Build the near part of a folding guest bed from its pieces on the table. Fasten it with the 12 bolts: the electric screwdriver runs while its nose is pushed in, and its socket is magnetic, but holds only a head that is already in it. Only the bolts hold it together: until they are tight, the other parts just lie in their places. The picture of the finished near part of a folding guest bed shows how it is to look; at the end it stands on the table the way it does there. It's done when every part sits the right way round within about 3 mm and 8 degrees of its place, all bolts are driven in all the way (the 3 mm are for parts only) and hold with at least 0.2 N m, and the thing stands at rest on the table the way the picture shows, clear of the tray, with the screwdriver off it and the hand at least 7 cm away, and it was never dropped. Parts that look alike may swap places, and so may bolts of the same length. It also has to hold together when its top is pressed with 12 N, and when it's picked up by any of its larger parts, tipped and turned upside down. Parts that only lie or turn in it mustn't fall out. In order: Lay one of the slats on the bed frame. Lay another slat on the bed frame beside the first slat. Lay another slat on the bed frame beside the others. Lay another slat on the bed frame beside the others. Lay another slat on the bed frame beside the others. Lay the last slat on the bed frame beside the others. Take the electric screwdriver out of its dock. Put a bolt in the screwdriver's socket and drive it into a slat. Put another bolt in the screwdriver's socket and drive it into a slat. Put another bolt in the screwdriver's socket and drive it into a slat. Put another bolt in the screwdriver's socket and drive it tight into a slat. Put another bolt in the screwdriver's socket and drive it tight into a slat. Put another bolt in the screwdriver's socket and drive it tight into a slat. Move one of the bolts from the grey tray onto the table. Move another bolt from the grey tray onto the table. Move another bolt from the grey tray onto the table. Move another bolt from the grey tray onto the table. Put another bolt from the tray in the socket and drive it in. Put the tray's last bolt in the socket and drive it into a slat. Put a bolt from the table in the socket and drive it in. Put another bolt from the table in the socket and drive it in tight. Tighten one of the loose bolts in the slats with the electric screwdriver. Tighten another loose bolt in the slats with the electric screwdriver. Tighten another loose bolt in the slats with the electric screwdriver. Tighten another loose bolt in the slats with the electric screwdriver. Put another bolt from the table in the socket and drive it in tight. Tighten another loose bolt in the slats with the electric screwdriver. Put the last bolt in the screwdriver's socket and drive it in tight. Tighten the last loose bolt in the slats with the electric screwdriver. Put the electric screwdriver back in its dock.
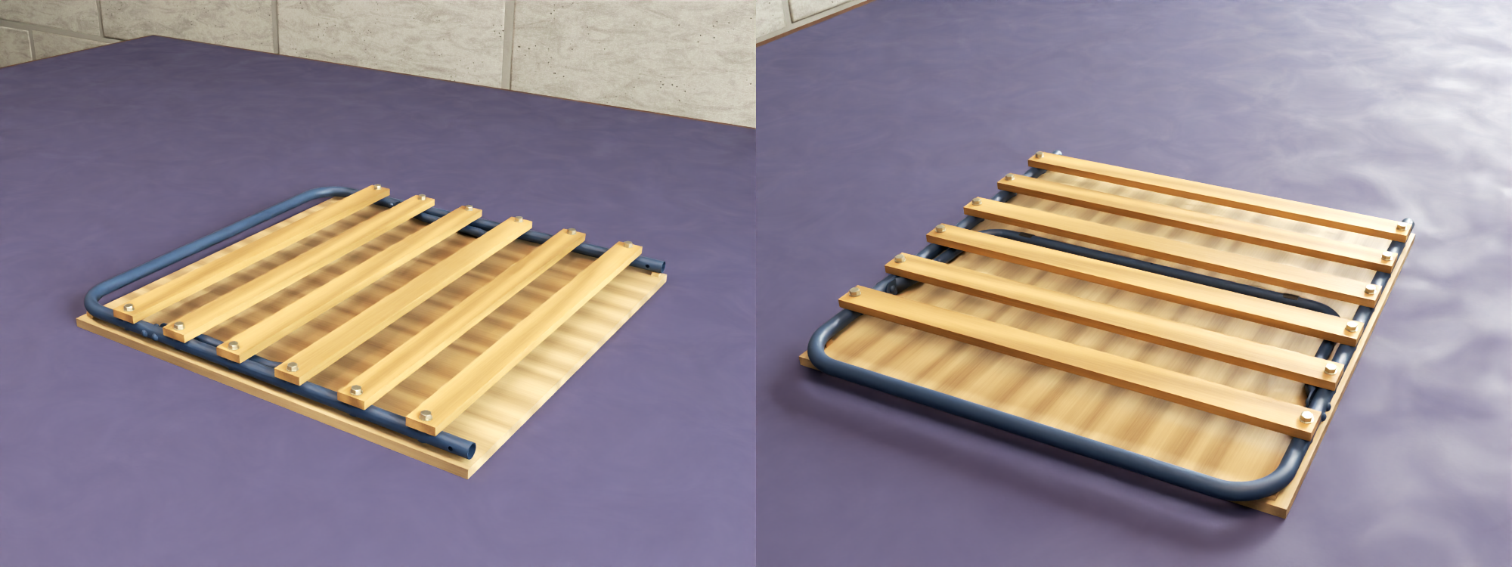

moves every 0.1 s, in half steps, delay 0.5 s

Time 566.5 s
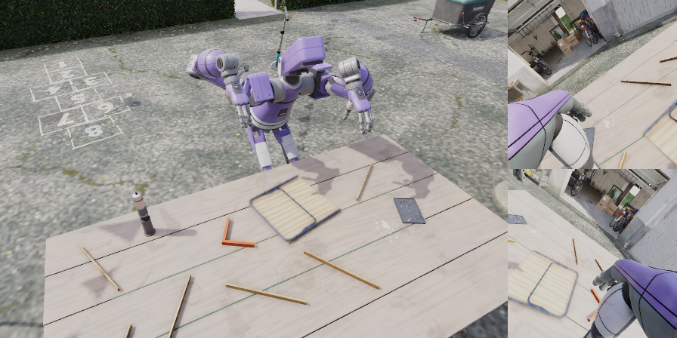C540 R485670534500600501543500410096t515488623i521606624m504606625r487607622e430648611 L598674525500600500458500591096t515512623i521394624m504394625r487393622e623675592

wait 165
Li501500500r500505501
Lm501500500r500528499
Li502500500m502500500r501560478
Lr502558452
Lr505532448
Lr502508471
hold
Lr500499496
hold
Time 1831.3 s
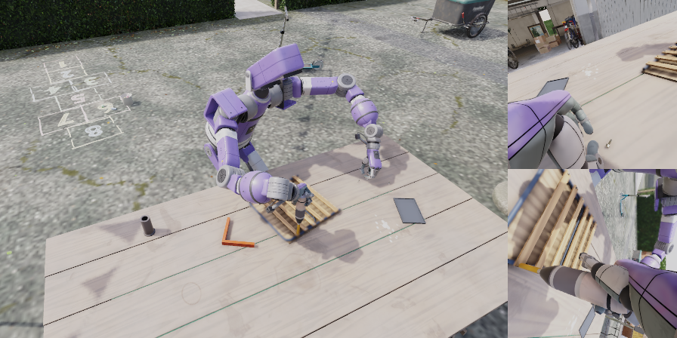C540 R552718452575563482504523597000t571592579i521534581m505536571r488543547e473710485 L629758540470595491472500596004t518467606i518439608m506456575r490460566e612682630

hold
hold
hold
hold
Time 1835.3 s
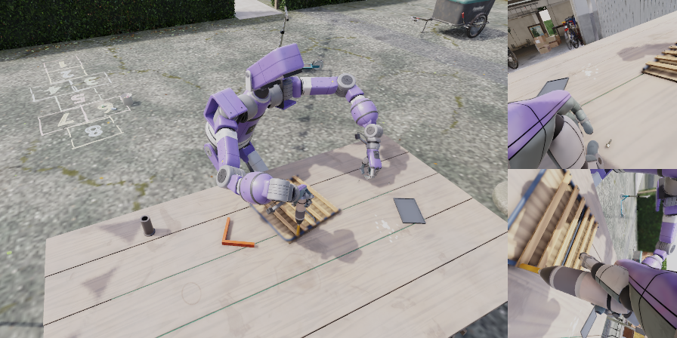C540 R552720452575564482504523597000t571592579i521534581m504536571r488543547e473711485 L629758540470595491472500596004t518467606i518439608m506456575r490460566e612681630

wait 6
R499504498
R499500498
R500496504496500500500
R501498520487500500500
R498500534477500498500
R498502547468500498500
R499506554464500499500
R499510558462498500500
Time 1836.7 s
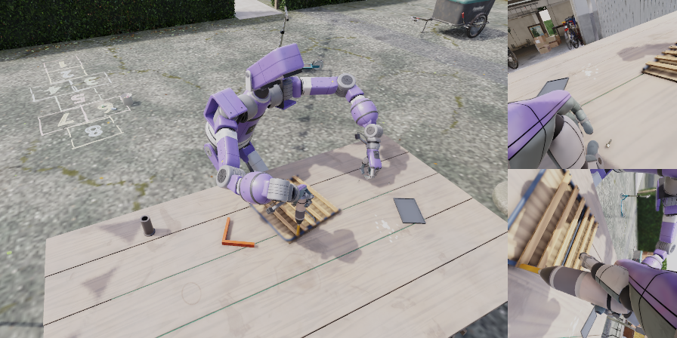C540 R552719452575564482504523597000t571592579i521534581m504536571r488543547e473711485 L629758540470595491472500596004t518467606i518439608m506456575r490460566e612682630

R498510552464498499500
R499506540473498499500
R500496522485500501500
R500480500500500500500
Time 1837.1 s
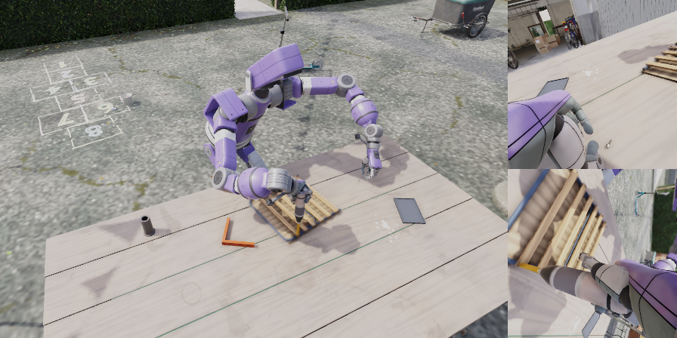C540 R552719459575559470504541591000t571592579i521534581m505536571r488543547e465717487 L629758540470595491472500596004t518467606i518439608m506456575r490460566e612682630

R500466476518500500500
R502454453534500502500
R502452439543500502500
R502458435546500503500
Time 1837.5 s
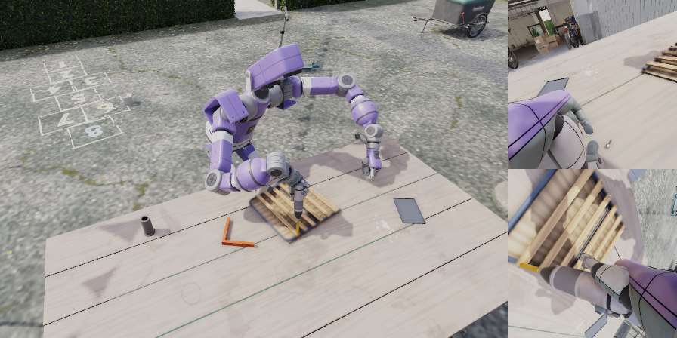C540 R552721468576550458504560580000t571592579i521534581m505536571r488543547e460720489 L629758540470595491472500596004t518467606i518439608m506456575r490460566e612682630

R501472446537500503500
R502484462525500501500
R499494479514500502500
hold
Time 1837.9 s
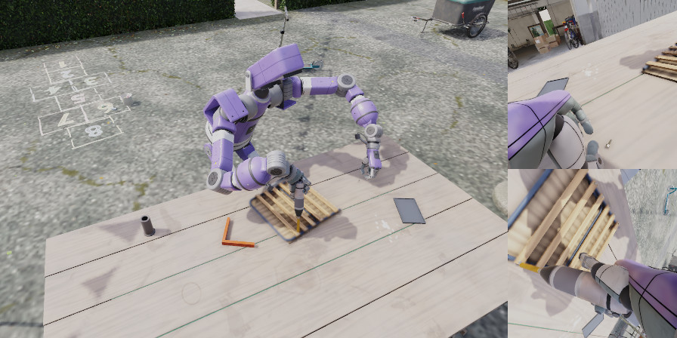C540 R552714462576556467504546588000t571592579i521534581m505536571r488543547e467713485 L629758540470595491472500596004t518467606i518439608m506456575r490460566e612681630

R499496498
R500496500498502501500
hold
hold
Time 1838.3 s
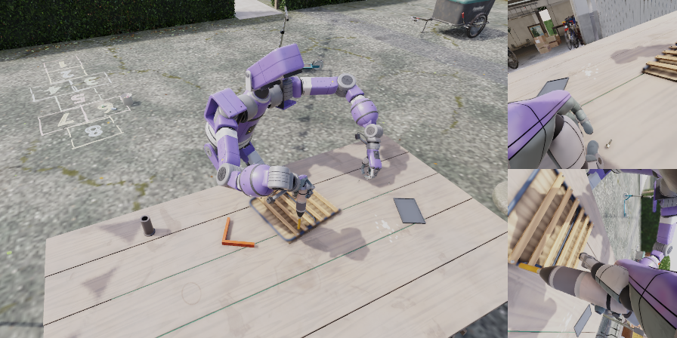C540 R552709452576563482503523597000t572592579i521534581m505536571r488543547e475705483 L629758540471595491472500596004t518467606i518439608m506456575r490460566e612681630

hold
hold
hold
hold
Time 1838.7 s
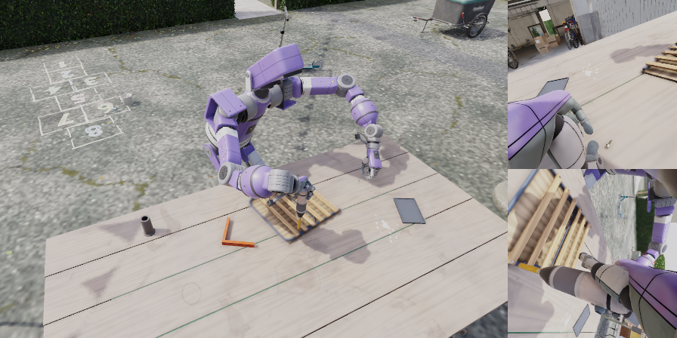C540 R552709452575563482504523597000t571592579i521534581m505536571r488543547e475705483 L629758540470595491472500596004t518467606i518439608m506456575r490460566e612681630

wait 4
R500492509501498502500
R499478525501494502500e489492496
R496468544500488500500e479486492
R495466564501482502500e475486494
R495470578501480502500
R493478588501476502500e480502501
R490488591501476502500e476500500
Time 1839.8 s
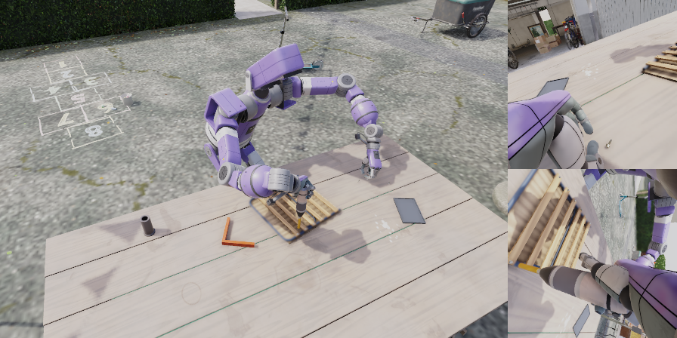C540 R552708454576563484502522597000t571592579i521534581m505536571r488543547e474705483 L629758540470595491472500596004t518467606i518439608m506456575r490460566e612682630

R487494595503474501500
R486498595503474501500
R484500592501474502500
R483502594501474502500e494516505
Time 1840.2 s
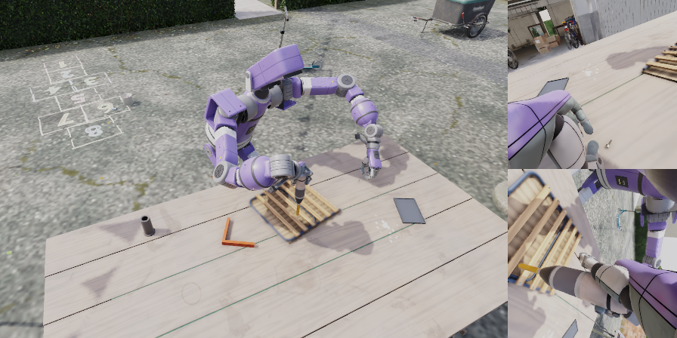C540 R551702470577563494489523597000t571592579i521534581m505536571r488543547e470704482 L629758540470595491472500596004t518467606i518439608m506456575r490460566e612682630

R481504595503474501500
R479506596503474501500
R479508592501474502500
R477510591501474502500
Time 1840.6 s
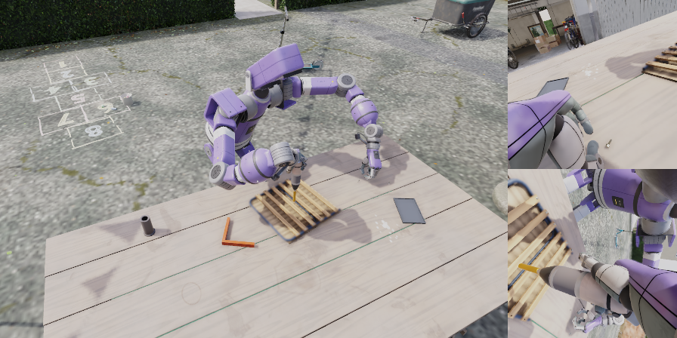C540 R548701490577563507472523593000t572592579i521534581m505536571r488543547e467706483 L629759540470595491472500596004t518467606i518439608m506456575r490460566e612682630

R475514592501476502500
R476520589501478502500e502520508
R476526580501478502500
R477532573501480502500
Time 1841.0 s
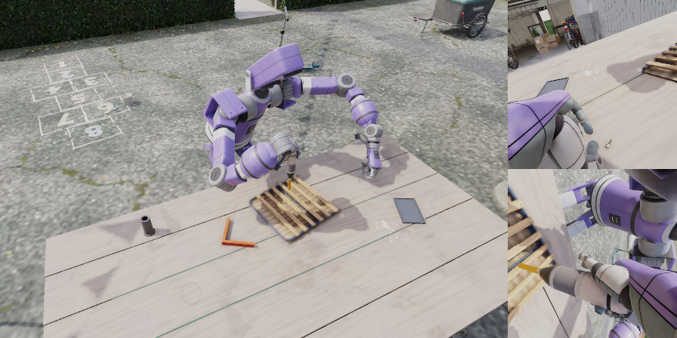C540 R544703511574563521456523587000t571592579i521534581m505536571r488543547e466710484 L629758540470595491472500596004t518467606i518439608m506456575r490460566e612681630

R482534555501484502500
R488528535501490502500
R493514517
hold
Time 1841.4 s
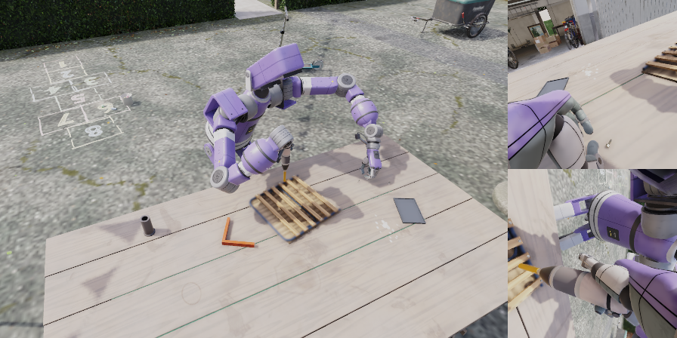C540 R539707529570563533443522579000t571592579i521534581m505536571r488543547e467714486 L629758540470595491472500596004t518467606i518439608m506456575r490460566e612681630

hold
hold
hold
hold
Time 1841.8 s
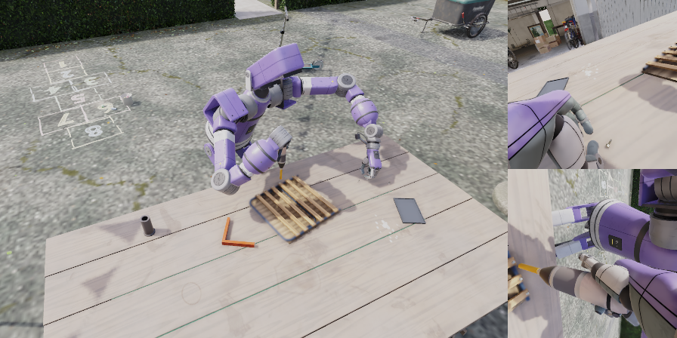C540 R536713538567563539437522574000t571592579i521534581m505536571r488543547e467719488 L629758540470595491472500596004t518467606i518439608m506456575r490460566e612681630

hold
R500498500498500501500
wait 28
R499500498
R498504496
R497510495
R497512495
R497512495
R497510495
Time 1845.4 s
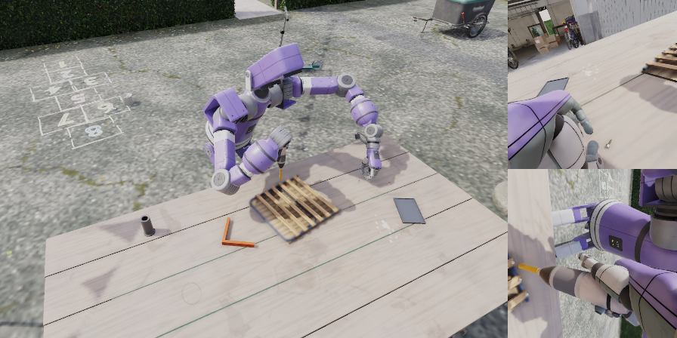C540 R536713538567563539437522574000t571592579i521534581m505536571r488543547e467719488 L629758540470595491472500596004t518467606i518439608m506456575r490460566e612681630

R498506496
R499502498
hold
hold
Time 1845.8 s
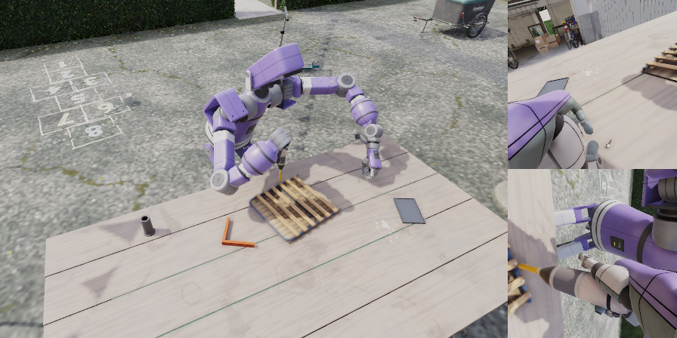C540 R536715537567563539437522574000t571592579i521534581m505536571r488543547e465720489 L629758540470595491472500596004t518467606i518439608m506456575r490460566e612681630

hold
hold
hold
hold
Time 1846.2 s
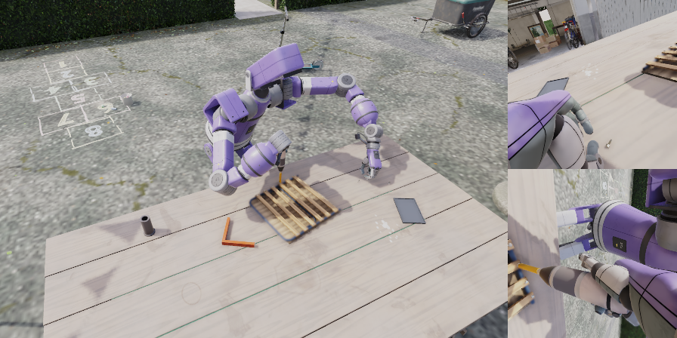C540 R536717537567564539437522574000t571592579i521534581m505536571r488543547e464721489 L629758540470595491472500596004t518467606i518439608m506456575r490460566e612681630

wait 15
R497502499
hold
R498502501
hold
R500502500
hold
hold
R498500501
